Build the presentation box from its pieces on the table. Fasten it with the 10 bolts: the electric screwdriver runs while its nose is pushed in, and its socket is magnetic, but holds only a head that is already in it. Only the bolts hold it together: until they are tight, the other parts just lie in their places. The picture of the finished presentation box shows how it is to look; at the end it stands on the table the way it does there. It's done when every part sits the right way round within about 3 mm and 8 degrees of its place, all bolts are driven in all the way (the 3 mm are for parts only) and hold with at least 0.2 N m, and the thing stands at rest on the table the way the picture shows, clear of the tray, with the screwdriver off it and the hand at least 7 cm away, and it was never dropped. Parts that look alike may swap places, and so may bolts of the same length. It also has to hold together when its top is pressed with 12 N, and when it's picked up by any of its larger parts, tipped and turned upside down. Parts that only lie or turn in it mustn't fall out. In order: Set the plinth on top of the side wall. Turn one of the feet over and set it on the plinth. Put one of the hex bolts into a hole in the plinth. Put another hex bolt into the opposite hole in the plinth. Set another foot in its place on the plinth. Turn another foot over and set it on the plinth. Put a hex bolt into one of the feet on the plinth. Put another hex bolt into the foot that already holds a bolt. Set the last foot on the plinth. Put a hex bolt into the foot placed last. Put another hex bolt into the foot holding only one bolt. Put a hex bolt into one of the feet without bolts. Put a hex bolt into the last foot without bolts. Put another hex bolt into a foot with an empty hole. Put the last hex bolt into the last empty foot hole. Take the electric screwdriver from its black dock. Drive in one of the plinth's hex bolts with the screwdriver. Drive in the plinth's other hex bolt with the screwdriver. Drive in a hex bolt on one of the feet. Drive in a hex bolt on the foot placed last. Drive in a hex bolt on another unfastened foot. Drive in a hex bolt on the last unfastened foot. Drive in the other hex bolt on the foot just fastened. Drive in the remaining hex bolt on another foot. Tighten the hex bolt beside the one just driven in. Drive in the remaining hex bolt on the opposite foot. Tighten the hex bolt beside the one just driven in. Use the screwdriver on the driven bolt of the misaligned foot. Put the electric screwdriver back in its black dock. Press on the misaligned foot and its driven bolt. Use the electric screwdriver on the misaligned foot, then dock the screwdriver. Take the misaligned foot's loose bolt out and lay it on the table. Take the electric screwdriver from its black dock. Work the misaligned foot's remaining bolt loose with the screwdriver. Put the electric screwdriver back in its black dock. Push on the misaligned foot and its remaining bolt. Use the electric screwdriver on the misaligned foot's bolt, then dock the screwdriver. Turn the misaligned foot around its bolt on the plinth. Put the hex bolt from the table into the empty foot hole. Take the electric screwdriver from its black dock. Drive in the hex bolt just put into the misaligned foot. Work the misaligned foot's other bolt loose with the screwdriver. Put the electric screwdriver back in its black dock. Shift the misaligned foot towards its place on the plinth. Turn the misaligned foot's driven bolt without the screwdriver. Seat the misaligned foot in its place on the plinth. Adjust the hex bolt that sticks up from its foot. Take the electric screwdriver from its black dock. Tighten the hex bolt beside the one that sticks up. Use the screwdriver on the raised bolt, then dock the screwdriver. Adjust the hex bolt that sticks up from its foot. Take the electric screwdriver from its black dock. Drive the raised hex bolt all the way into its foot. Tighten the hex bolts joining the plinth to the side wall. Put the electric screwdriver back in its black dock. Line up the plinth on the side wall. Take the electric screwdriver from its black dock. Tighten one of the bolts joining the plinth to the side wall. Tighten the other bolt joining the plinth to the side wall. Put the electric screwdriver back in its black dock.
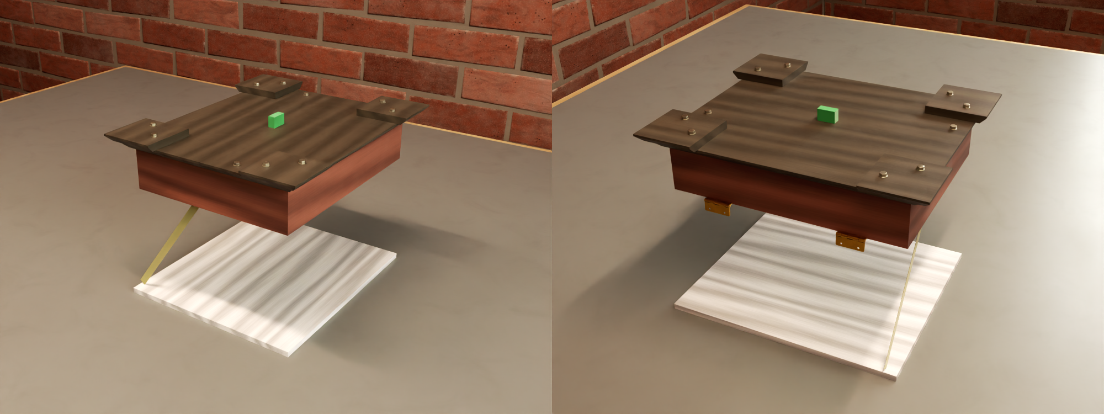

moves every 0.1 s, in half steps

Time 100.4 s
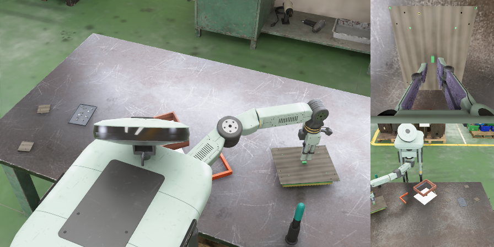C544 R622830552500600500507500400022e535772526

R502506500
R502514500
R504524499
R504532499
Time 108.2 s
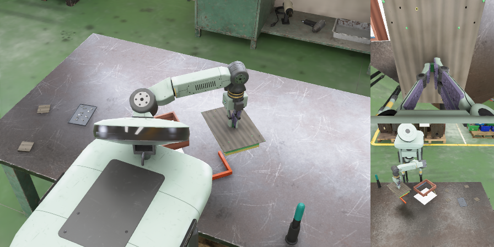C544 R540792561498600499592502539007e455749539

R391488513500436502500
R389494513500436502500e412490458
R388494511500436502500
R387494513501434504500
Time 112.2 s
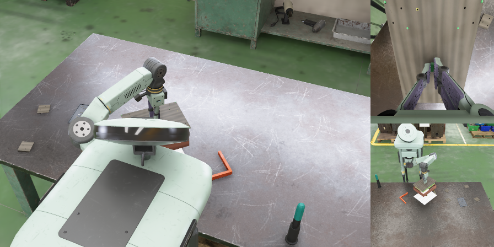C544 R463794570495600498462500593007e407753506

R502496502
R502498502496500501500
R502502500
R500504500
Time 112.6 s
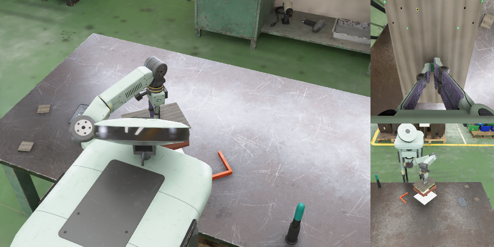C544 R464794570494600495462502593007e408753508

R500508500
R500508500
R502506500
hold
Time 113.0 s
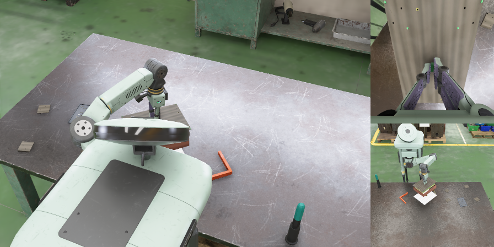C544 R464796570494600495462502593007e408754508

R504498501
R504498501
R504500501
R500502500502500498500
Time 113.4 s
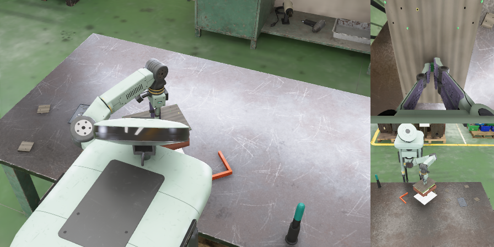C544 R464797570494600495462502593007e408754508

R500502500501500496500
R498502500503500493500
R498504500503500493500
R498504498
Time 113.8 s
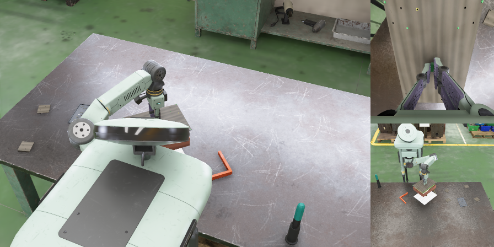C544 R464798570498600497462502593007e406756507

R498502498500500498500
R500502498500500498500
R500502498
R500502500
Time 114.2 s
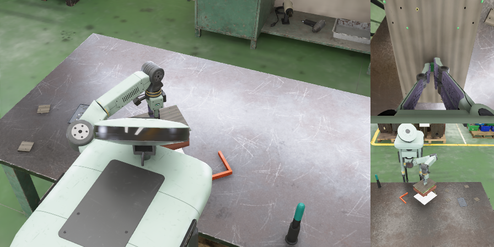C544 R463799570499600497462503593007e405757506

hold
hold
R502498500
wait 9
R500500500
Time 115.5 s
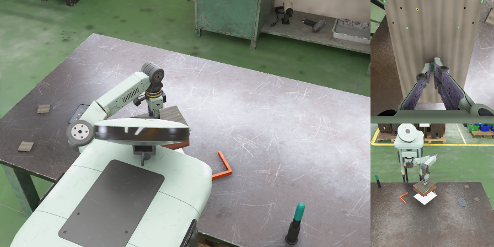C544 R463799570499600497462503593007e405757506

R500506500
R500512500
R502514500
R500516500
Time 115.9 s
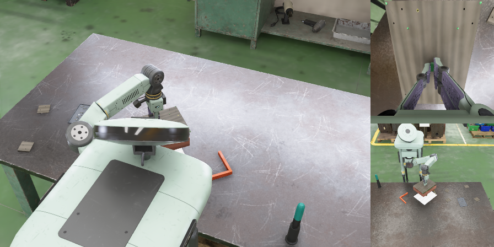C544 R463802570499600497462503593007e405758506

R500514500
R500514500
R500510500
R500512500
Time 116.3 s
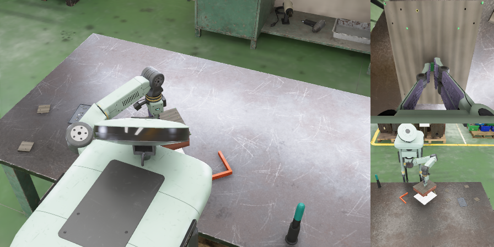C544 R463805570499600497462503593007e404759506

R500506500
hold
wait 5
R498502498500500500515
hold
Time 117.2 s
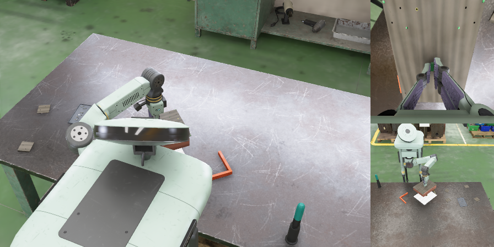C544 R463806570499600497462502593008e404760506

R500502500
hold
R502502500
R500508500
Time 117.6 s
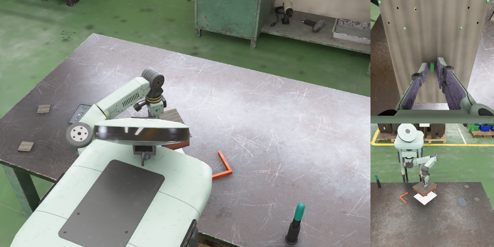C544 R463806570499600497462503593022e404760506

R500510500
hold
hold
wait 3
R500502500
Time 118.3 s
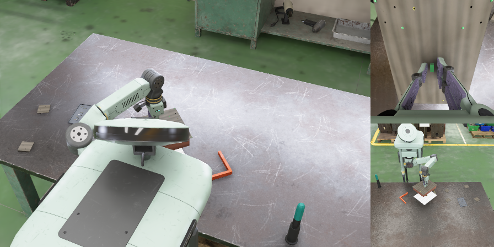C544 R463807570499600497462502593022e404760506

R500496500
R500492500
hold
hold
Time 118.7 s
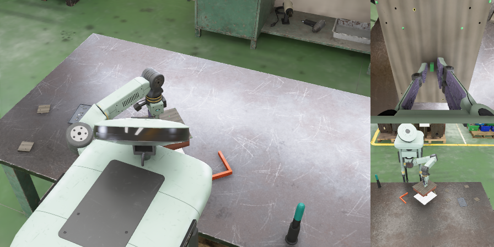C544 R463806570499600497462503593022e404760506

hold
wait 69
R500494500
R498486500
R490480500
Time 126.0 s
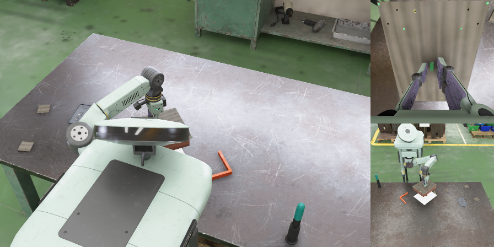C544 R463804570499600497462503593022e404759506

R474476500
R452476502500498500540e486502480
R432480504500498500540
R412488507500498500540
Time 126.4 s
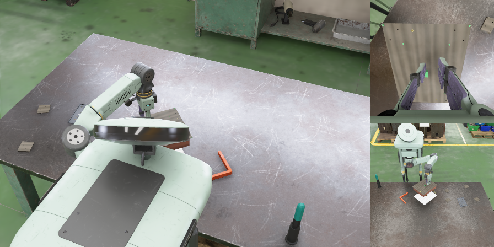C544 R452800571499600497462502592033e402759502

R398494509500498500540
R392500510502498500537
R390504509502498500500e484492456
R395512506
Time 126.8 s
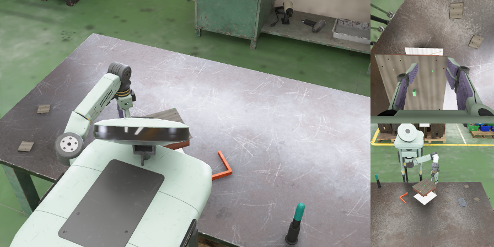C544 R430800573500600498460502592069e397760494

R399524505500496502500
R406542506
R412558507502496502500
R417570504
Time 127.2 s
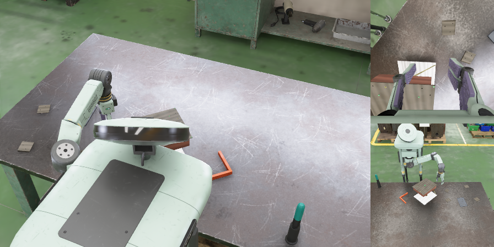C544 R411809574500600498458502591074e394764489

R422578505502498500500
R424580505502498500500
R424580505502496500500
R424580505
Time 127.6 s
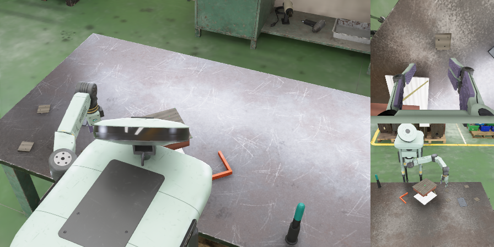C544 R395826575501600499456501590074e391773486

R422580507
R428576506502498502500
R438564505
R452548502502498502500
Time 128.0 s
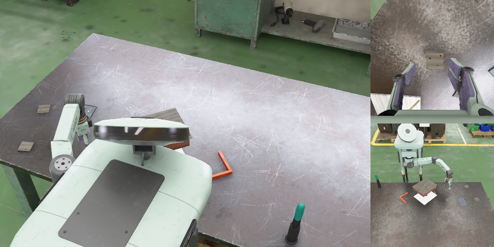C544 R381840576501600500455501589074e390781486

R466534504500498502500
R480520503
hold
hold
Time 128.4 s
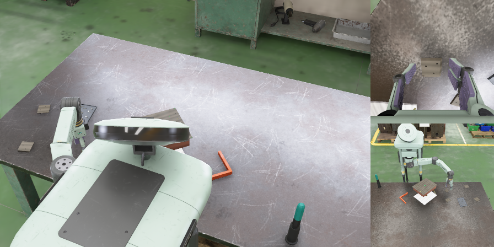C544 R377844577500600499455501589074e390784488

hold
hold
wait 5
R500506500
R500514500
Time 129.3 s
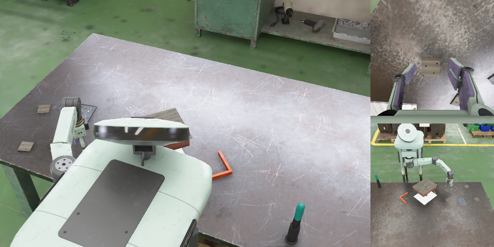C544 R377844577500600500455500589074e390784487

R502526500
R502534498
R499536496
R498532498
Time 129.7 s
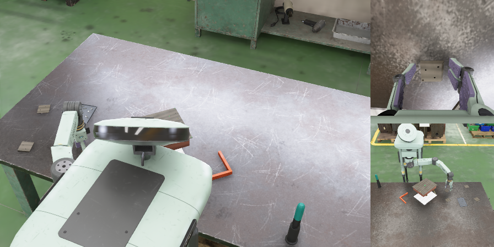C544 R377851577500600500455501589074e390787487

R500522500500500502500
R502516500
hold
hold
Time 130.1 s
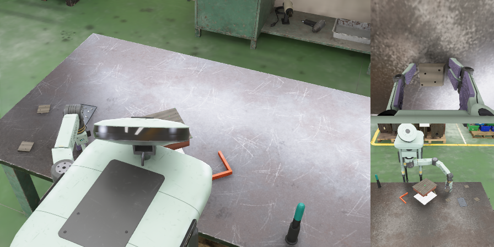C544 R377854576499600500455500589074e389788487

R498500500502500500476
hold
R500500500500500500500
hold
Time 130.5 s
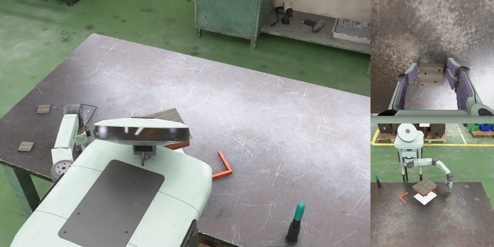C544 R377854576500600500455500589060e389788487

hold
hold
hold
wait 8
R500500502
